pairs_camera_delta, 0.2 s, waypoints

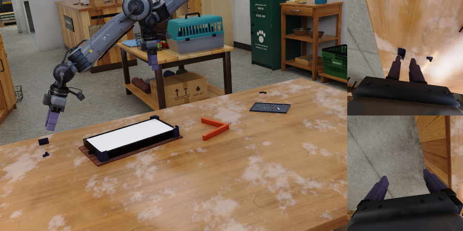R -98 -240 1921, 10 93 35, 22 32 -92, 94. L -461 38 1502, -31 93 18, 40 30 -86, 26. Base. Camera 583, -10 -93 -35

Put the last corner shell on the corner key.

R: position x=+0 y=+0 z=+0 | L: position x=-2 y=+17 z=+7 rotation rx=-0.2 ry=+0.4 rz=+0.6 grip=-6 | base forward=+0 left=+0 turn_left=+0.0
